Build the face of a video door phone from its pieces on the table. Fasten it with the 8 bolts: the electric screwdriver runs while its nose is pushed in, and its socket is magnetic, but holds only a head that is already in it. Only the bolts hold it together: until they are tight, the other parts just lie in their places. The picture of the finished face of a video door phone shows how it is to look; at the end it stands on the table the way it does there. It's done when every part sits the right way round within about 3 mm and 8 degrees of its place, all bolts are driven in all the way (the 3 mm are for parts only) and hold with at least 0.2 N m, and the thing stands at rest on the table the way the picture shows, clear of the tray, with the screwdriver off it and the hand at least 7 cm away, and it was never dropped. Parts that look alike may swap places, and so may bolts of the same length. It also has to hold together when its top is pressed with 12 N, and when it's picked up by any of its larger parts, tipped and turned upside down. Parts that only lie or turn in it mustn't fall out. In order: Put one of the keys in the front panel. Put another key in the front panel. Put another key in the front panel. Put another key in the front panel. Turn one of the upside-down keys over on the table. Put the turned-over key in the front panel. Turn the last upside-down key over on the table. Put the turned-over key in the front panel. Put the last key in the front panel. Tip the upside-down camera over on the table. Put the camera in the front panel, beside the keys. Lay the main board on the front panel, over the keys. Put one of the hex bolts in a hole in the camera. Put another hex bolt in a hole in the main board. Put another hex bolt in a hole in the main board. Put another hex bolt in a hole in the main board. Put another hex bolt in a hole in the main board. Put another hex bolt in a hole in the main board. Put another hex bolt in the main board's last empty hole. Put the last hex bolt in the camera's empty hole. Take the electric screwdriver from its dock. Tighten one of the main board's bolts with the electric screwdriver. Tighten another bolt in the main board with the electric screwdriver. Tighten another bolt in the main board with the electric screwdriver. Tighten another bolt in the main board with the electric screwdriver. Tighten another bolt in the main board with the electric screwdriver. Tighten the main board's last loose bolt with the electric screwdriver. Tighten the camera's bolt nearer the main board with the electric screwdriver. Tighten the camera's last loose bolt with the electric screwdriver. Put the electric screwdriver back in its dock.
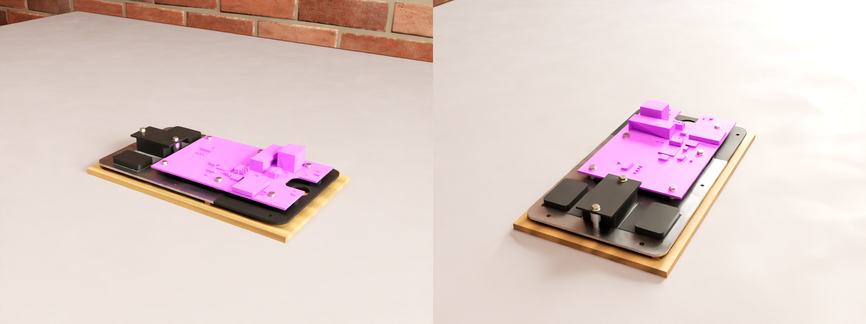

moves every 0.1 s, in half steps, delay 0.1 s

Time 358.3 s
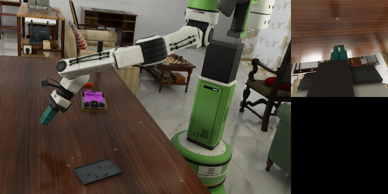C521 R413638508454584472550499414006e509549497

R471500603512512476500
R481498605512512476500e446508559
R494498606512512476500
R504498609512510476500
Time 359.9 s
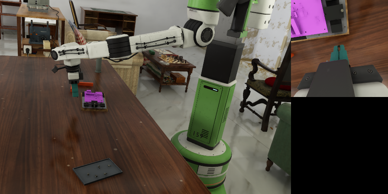C521 R430641593514599503522500402006e480559537

R535514544501504491500e495510524
R524510527501502493500
R512504512
hold
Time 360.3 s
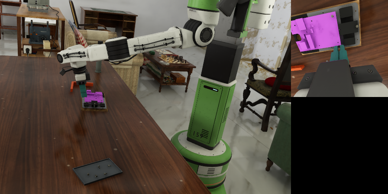C521 R438644603522598504519500402006e479562542

hold
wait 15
R501502502
R501506502
R500512500
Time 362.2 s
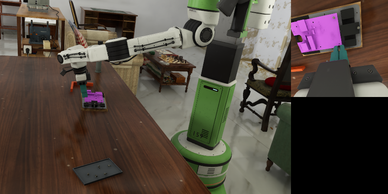C521 R439645604522597505519500402006e480562543

R499516498
R500516500
R500512500
R500508500
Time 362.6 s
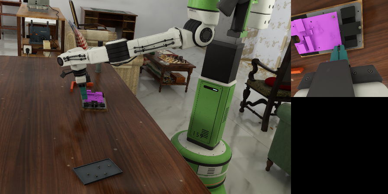C521 R439648604522597505519500402006e480564543

R500506500
R500506500
R500504500
R500504500
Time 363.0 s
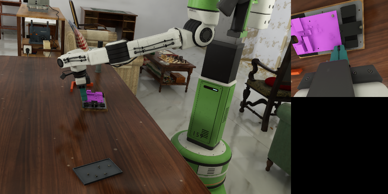C521 R439649604522597505519500402006e480565544

R500506500
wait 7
R500504500
hold
R500500500
hold
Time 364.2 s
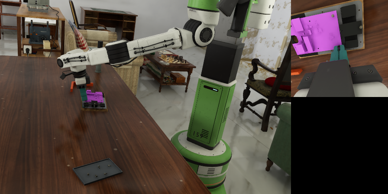C521 R438649604522597505519500402006e480565544

R501498502
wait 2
R500500500
R500504500
hold
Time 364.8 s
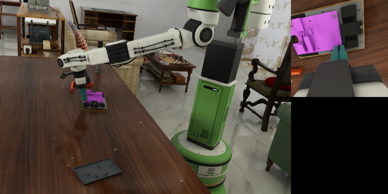C521 R438649604522597505519500402006e480565544

R501504502
R501506502
hold
hold
